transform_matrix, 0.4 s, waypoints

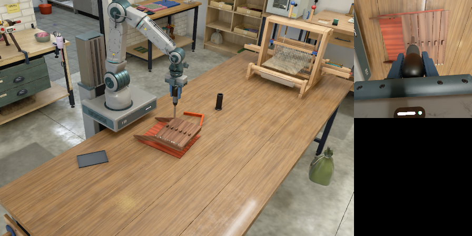R 385 115 1028, 1 0 -100, 99 14 1, 34. Base. Camera 1274 -1060 1863, -50 67 -55, 78 62 4
matrix: -0.138 0.990 0.008 0.385 0.990 0.138 0.002 0.115 0.000 0.008 -1.000 1.028; gripper: 0.034
base: 0.000 0.000 0.000

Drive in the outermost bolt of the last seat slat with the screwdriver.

matrix: -0.148 0.989 0.005 0.374 0.989 0.148 0.004 0.021 0.003 0.006 -1.000 1.025; gripper: 0.024
